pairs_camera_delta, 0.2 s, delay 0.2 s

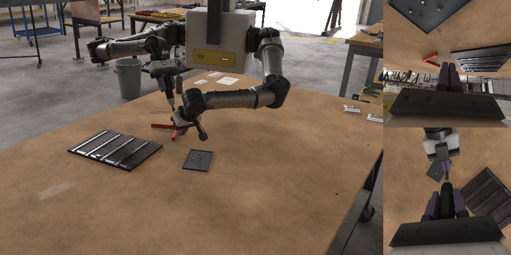R -93 -156 1361, 27 96 -12, -87 19 -45, 27. L -40 9 1328, -28 56 78, -87 20 -45, 2. Base. Camera 705, 2 -90 -43

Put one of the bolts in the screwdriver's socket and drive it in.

R: position x=+1 y=+0 z=+0 rotation rx=+0.0 ry=-0.1 rz=-0.3 grip=-27 | L: position x=+0 y=-2 z=-2 rotation rx=-6.1 ry=+1.4 rz=-3.1 grip=-2 | base forward=+0 left=+0 turn_left=+0.0
